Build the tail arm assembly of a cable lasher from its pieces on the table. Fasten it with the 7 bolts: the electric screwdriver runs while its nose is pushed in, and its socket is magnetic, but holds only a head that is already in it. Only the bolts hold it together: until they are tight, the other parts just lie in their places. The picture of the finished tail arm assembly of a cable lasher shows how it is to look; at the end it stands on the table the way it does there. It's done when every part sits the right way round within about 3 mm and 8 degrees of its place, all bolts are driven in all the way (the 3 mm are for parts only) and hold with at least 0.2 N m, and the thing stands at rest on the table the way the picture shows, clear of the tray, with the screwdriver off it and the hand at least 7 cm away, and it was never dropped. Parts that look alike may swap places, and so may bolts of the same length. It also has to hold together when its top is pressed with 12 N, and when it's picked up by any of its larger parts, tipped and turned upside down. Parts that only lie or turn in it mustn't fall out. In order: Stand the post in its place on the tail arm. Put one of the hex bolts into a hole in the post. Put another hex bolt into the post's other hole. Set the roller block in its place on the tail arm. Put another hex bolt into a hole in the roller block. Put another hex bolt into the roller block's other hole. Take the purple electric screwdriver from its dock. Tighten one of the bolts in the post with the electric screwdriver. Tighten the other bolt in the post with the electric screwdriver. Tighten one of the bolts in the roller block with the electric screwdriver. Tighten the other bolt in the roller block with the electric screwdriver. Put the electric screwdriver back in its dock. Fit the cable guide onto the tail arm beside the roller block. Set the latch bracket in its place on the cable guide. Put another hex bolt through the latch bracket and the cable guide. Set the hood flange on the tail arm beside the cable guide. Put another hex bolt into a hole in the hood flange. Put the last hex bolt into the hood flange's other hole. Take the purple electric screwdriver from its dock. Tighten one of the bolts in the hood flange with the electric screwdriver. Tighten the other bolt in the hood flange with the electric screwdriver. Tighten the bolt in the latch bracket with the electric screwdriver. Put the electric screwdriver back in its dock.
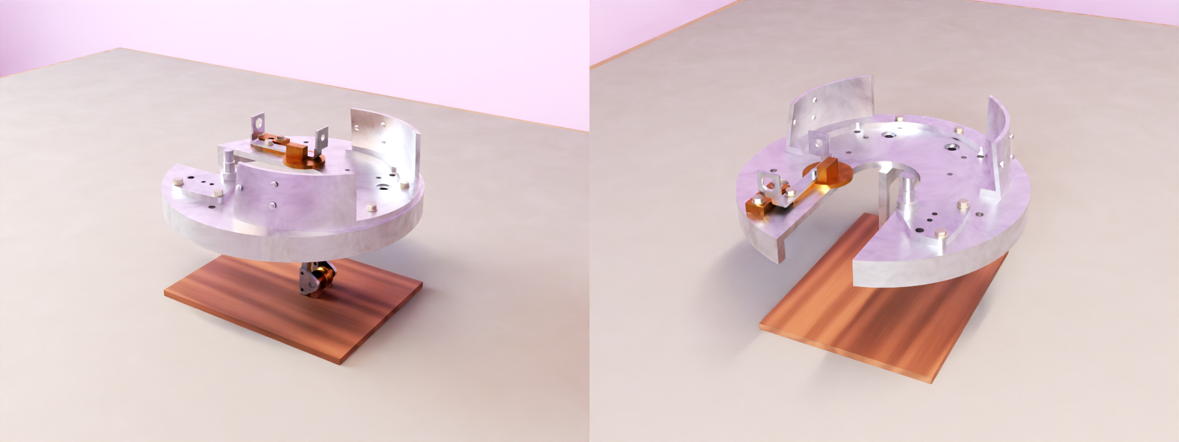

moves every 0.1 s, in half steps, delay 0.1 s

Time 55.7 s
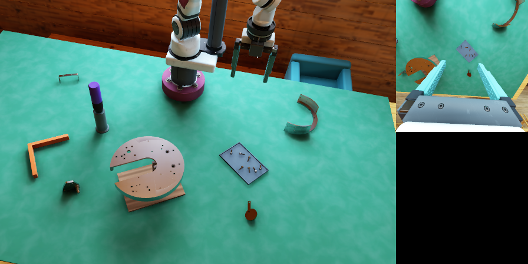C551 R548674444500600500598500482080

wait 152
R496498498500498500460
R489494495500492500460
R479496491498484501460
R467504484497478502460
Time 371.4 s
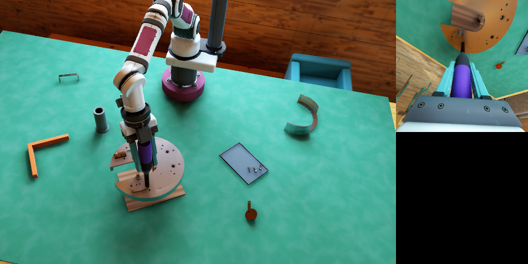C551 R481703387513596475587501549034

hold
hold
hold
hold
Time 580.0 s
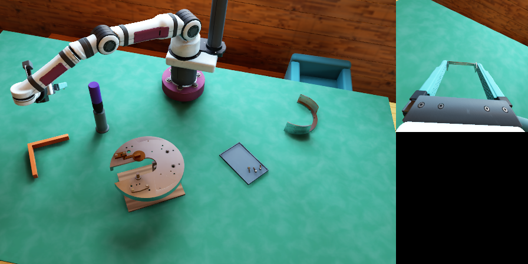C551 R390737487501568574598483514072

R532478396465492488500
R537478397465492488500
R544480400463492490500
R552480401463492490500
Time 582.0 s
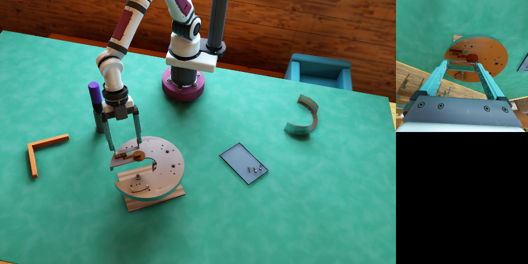C551 R464722417513593466593501537072

R503516500
hold
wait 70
R501500502
R501500502501500502500
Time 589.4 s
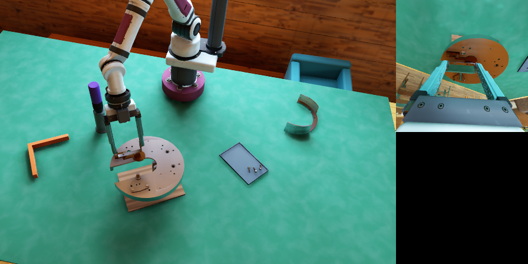C551 R464724417513593465593501537072

R501500502
hold
R500500503502500499500
R498500501502502499500
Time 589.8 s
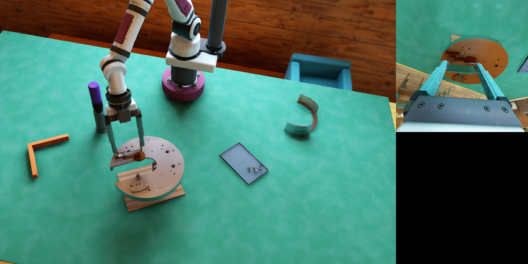C551 R464724417512593466593501537072

R498502501
R500504500
R500504500
R500504500
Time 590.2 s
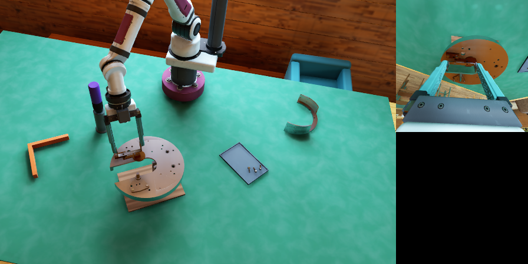C551 R464724417513593466593501536072

R500504500
R500504500
R500506500
hold
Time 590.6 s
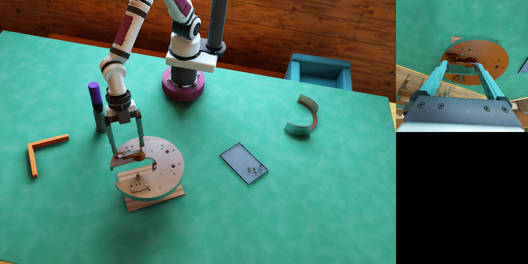C551 R464725417513593466593501536072

R500504500
R499502498
hold
hold
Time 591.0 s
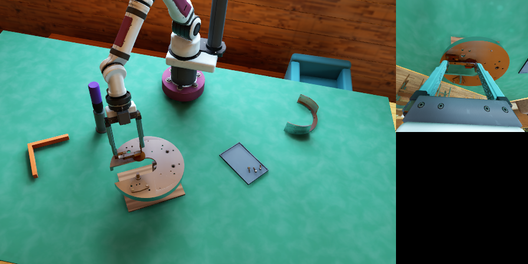C551 R464726417513593466593501536072

R502500499
R502502499
R500504500
R500504500
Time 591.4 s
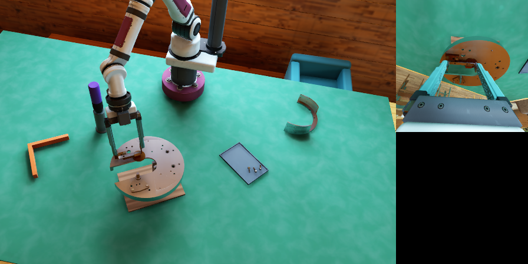C551 R464727417512593466593501536072

R500504500
R500506500
hold
R500508500
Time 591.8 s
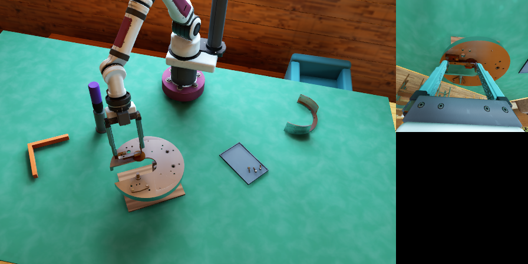C551 R464727417513593466593500536072

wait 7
R500506500
hold
R499504498
R498504501
hold
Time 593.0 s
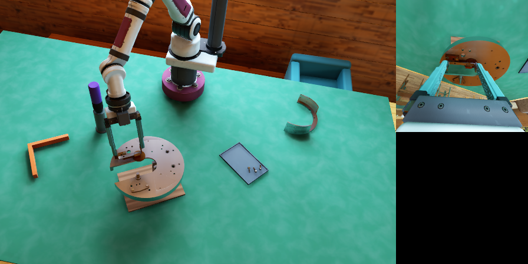C551 R464727417513593466593500536072

R500504503
R501504502
R503504500
hold
